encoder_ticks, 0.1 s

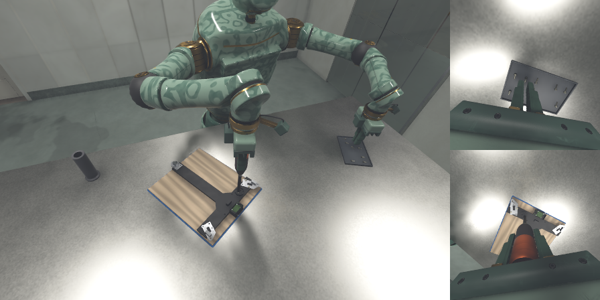R joints 122 49 -85 86 147 -134 28, 594 -309 182, 0 -1 -100, 86 -50 0, 36. L joints 104 36 -86 82 121 -110 140, 628 212 27, 0 0 -100, 86 -52 0, 7. Torso joints 143. Base. Camera 911 -542 643, -59 34 -73, 50 87 0
3434,2602,1086,3022,3721,523,2367,36,3234,2454,1067,2979,3430,798,3645,7,143,0,0,2048

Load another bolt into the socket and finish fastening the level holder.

3432,2602,1086,3024,3719,525,2367,26,3230,2455,1067,2982,3424,803,3645,9,143,0,0,2048
